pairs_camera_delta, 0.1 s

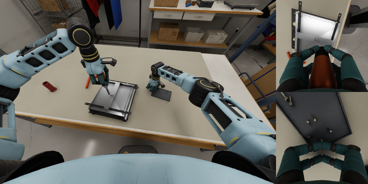R 124 -27 769, -1 56 83, -77 53 -37, 0, tips 19 -5 108, 19 5 108, -19 5 108, -19 -5 109. L -175 -52 462, 1 59 81, 0 81 -59, 9, tips 21 12 129, 19 -14 130, -19 -4 129, -19 6 130. Base. Head 0 55. Camera 615, 0 -57 -82

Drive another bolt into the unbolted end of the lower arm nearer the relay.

R: position x=+0 y=-6 z=-9 rotation rx=+0.0 ry=+0.0 rz=+0.1 thumb thumb_x=+0 thumb_y=+6 thumb_z=-5 index index_x=+0 index_y=-10 index_z=-9 middle middle_x=+0 middle_y=-11 middle_z=-8 ring ring_x=+0 ring_y=+11 ring_z=-9 | L: position x=+0 y=+0 z=-1 rotation rx=+0.0 ry=-0.1 rz=+0.1 grip=-9 thumb thumb_x=-2 thumb_y=-17 thumb_z=-9 index index_x=+0 index_y=+30 index_z=-18 middle middle_x=+0 middle_y=+28 middle_z=-20 ring ring_x=+0 ring_y=-30 ring_z=-20 | base forward=+0 left=+0 turn_left=+0.0
